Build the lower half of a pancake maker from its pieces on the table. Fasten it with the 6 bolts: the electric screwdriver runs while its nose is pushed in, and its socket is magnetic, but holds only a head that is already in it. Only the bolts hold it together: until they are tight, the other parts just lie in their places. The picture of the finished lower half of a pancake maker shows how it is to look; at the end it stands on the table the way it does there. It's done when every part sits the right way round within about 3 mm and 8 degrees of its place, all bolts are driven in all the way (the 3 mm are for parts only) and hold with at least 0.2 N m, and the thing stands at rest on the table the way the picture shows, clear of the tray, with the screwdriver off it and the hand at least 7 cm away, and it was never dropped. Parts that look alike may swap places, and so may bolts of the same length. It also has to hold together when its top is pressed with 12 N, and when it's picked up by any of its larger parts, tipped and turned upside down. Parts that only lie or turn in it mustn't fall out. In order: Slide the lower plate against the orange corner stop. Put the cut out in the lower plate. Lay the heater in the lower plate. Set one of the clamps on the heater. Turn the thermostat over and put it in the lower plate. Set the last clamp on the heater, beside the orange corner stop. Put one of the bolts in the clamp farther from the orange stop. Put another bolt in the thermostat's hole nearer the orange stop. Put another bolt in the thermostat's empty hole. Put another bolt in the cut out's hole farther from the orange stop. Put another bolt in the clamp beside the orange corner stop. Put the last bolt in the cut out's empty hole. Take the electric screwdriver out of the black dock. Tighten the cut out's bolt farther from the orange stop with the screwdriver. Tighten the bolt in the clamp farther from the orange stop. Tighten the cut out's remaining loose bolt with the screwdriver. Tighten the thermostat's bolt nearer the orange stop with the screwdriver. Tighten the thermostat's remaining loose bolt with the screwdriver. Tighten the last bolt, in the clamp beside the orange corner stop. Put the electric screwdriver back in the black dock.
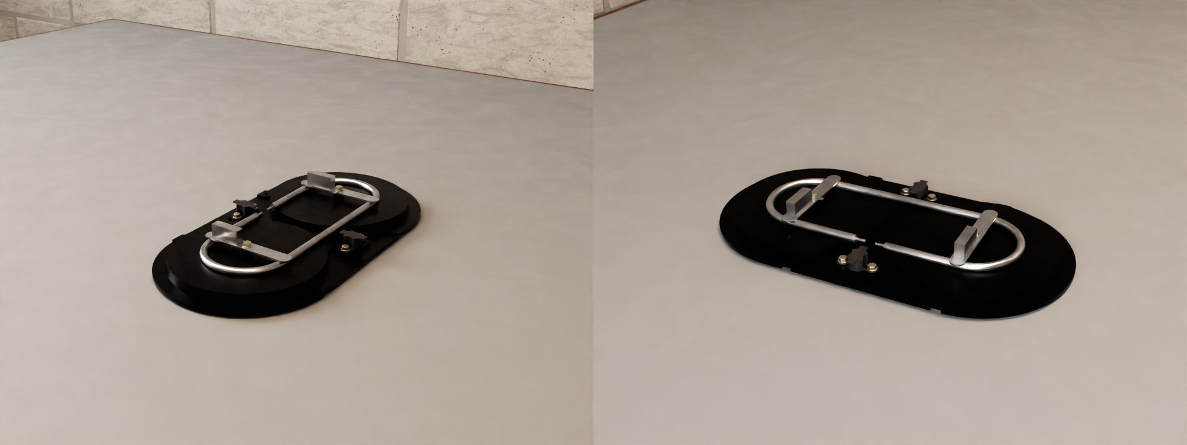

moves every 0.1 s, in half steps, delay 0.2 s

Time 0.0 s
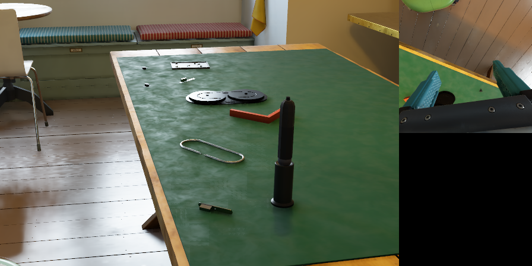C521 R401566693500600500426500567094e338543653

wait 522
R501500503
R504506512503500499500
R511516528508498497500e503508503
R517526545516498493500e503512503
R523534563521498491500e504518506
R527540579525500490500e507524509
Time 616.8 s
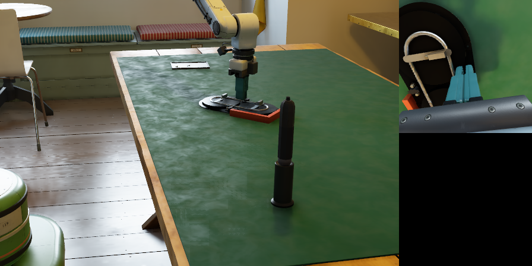C521 R533648718498600501553500585012e480548770

hold
hold
R501498503
R500494500501500498497
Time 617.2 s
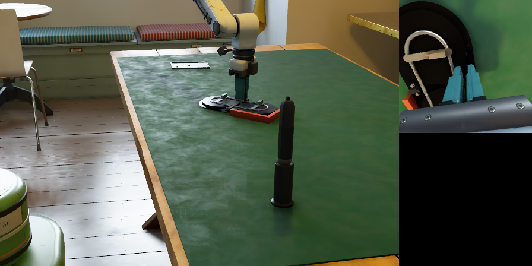C521 R533648718498600501553500584012e480548770

R500488500
R501480498
R507474494498500499496
R514470491498500499509
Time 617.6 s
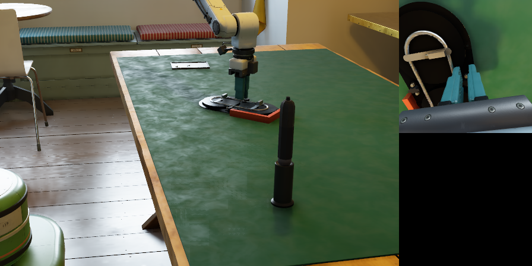C521 R533647718499600501553499584014e480548771

R514474491498500499500
R512478492499500497500
R507486494499500497497
hold
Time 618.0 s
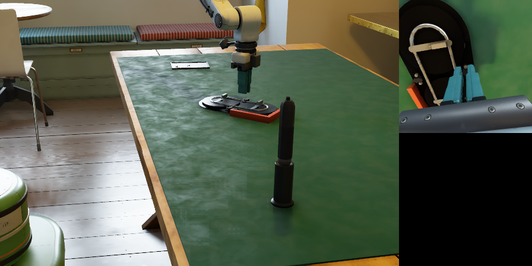C521 R535642716499600500553500585013e481544770

R500500500
R500500500500500500509
hold
hold
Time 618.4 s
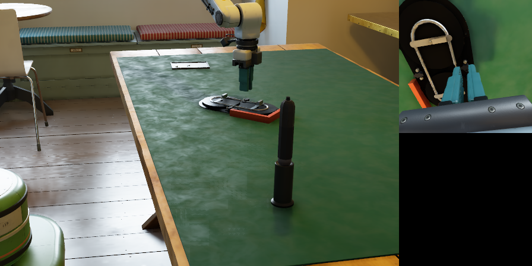C521 R536640716500600500553500584010e481544770

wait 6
R500500500500500500503
hold
hold
hold
R500500500500500500503
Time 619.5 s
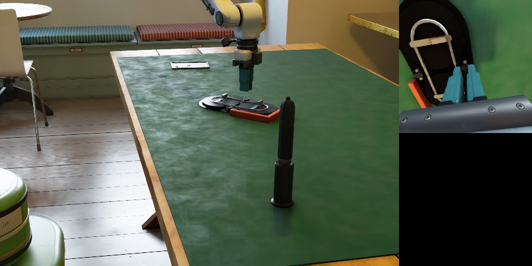C521 R536640716500600500553500585012e481544770

R500500500500500500497
hold
hold
hold
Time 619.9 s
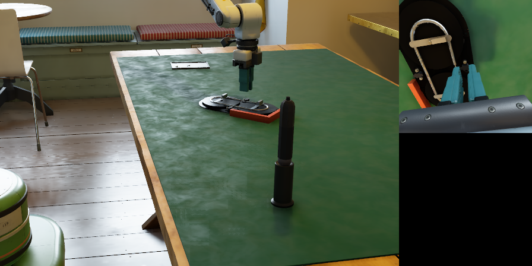C521 R536640716500600500553500585012e481544770

hold
hold
hold
R498498499500500500503
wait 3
R500500500500500500503
R500500500500500500497
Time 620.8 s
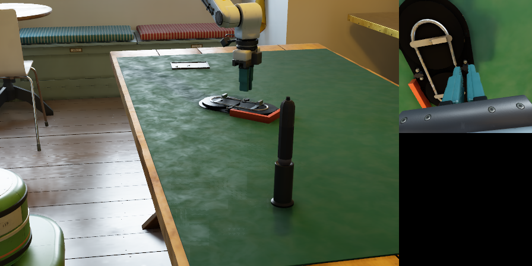C521 R536640716500600500553500584012e481544770

hold
hold
R500498500500500500496
R500498500500500500509
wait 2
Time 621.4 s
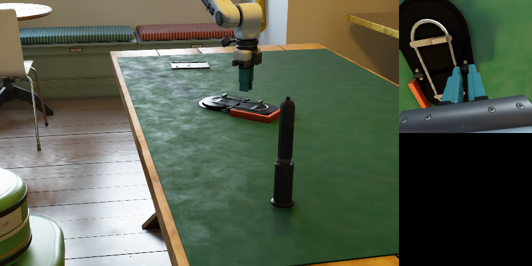C521 R536640716500600500553500584011e481544770

hold
R500500500500500500497
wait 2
R500500500500500500496
R500500500500500500509
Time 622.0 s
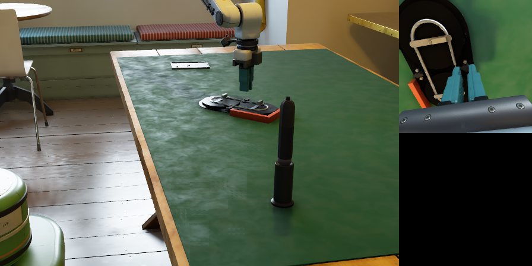C521 R536640716500600500553500584014e481544770

hold
hold
R498498499500500500497
hold
hold
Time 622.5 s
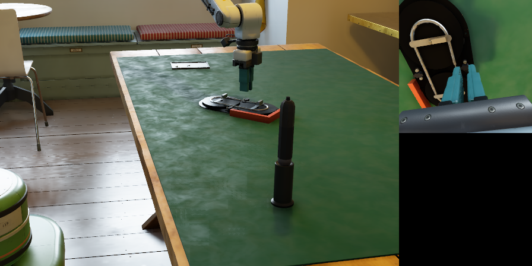C521 R536640716500600500553500584013e481544770

R500500500500500500509
hold
hold
hold
